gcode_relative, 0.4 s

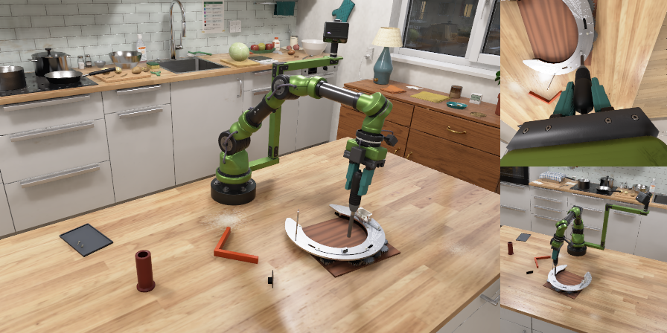R 518 29 246, 1 -16 -99, 100 6 0, 31. Camera 1101 -796 747, -71 56 -42, 61 79 3

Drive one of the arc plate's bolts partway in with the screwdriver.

G91 G1 X18.6 Y43.1 Z-20.0 A0.1 B0.0 C-2.4 S0.0
